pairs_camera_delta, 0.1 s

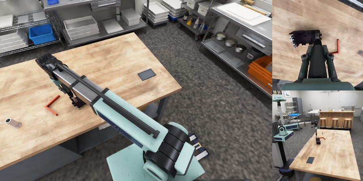R -441 -7 816, 0 59 81, -68 59 -44, 29. Base. Camera 899, 0 -58 -82

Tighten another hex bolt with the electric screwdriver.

position x=-3 y=+1 z=+1 rotation rx=+0.2 ry=+0.3 rz=-0.2 grip=-29 | base forward=+0 left=+0 turn_left=+0.0
